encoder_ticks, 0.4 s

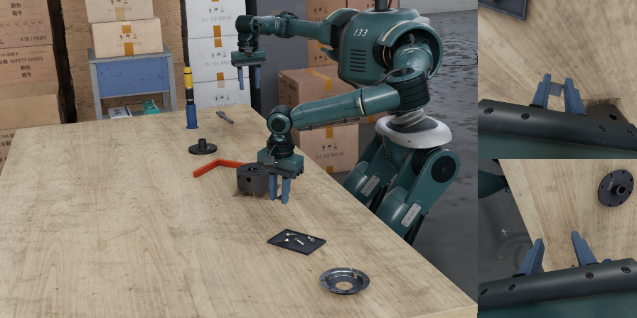R joints 95 72 -84 122 -83 98 -40, 368 -302 203, 0 0 -100, 100 0 0, 46. L joints 83 63 -98 94 -90 72 71, 471 341 52, 3 -10 -99, 65 -75 10, 23. Torso joints 341. Base. Camera 894 1738 660, -21 -92 -32, -97 24 -6
3127,2868,1088,3436,1101,3161,1596,46,2987,2768,938,3116,1024,2864,2858,23,341,0,0,2048

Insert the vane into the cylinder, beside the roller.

3127,2868,1088,3436,1100,3161,1596,46,2947,2823,1024,3107,1211,2794,2439,10,341,0,0,2048
